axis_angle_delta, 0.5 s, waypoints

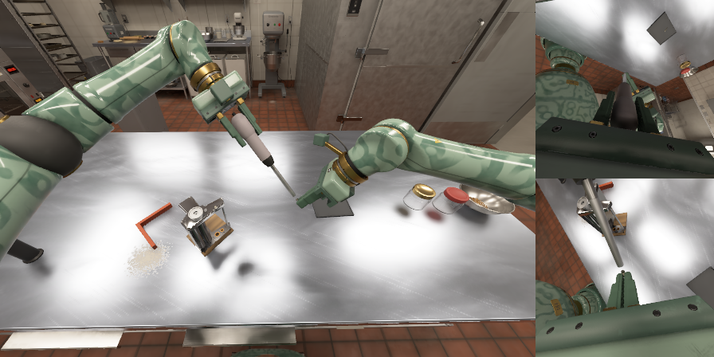R 436 -88 239, 6 57 -82, 89 -40 -21, 2. L 515 41 376, -37 -59 -71, 56 -76 34, 35. Base. Head 0 44. Camera 160 0 588, 72 0 -70, 0 -100 0

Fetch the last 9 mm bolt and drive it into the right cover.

right position: 0.6 0.6 0.8; rotation: -0.02 -0.76 0.65 11.5; gripper: 0.0
left position: 0.0 0.0 0.1; rotation: -0.85 0.52 0.00 0.2; gripper: 2.5
base: 0.0 0.0 0.0
